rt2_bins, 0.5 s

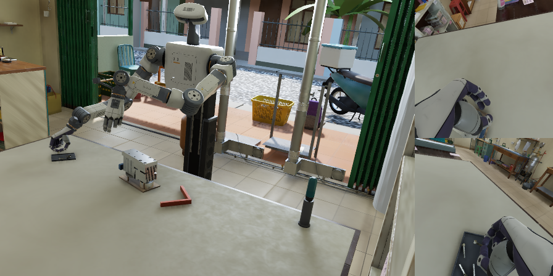R 622 -398 24, 24 22 -94, 66 -75 -1, 0, tips 18 40 105, 19 54 107, 6 45 63, -10 43 57, -22 41 51. L 634 -44 250, -15 -32 -93, -79 -53 31, 16, tips 15 -31 124, 24 -62 125, 6 -62 125, -10 -40 66, -21 -39 59. Base. Camera 1743 1059 778, -83 -45 -34, -50 86 9

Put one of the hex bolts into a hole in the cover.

0 128 154 182 176 91 143 255 128 128 129 128 128 128 128 128 129 128 128 128 128 128 129 127 125 120 128 128 128 212 128 128 128 128 128 128 128 128 128 128 128 128 128 128 128 128 128 128
